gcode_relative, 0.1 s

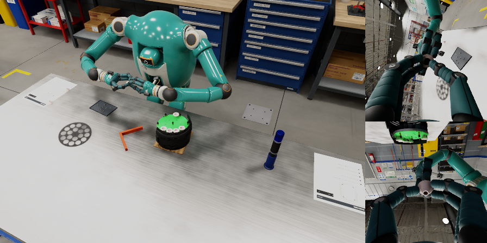R 369 -2 240, 1 100 0, -100 1 0, 19, tips 0 -20 129, 12 16 130, -12 16 130. L 373 12 242, -7 -100 -4, -27 6 -96, 11, tips 0 15 146, 12 -15 147, -12 -13 148. Base. Camera 1307 725 1007, -68 -30 -67, -40 91 -1

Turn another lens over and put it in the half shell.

T1 G91 G1 X0.0 Y0.0 Z0.0 A0.0 B0.0 C0.0 S4.3
T2 G91 G1 X0.0 Y0.0 Z0.0 A0.0 B0.0 C0.0 S0.0
T2 M100 (thumb) 0.0 -6.1 -2.7
T2 M100 (index) 0.0 4.7 -1.6
T2 M100 (middle) 0.0 0.1 -1.7
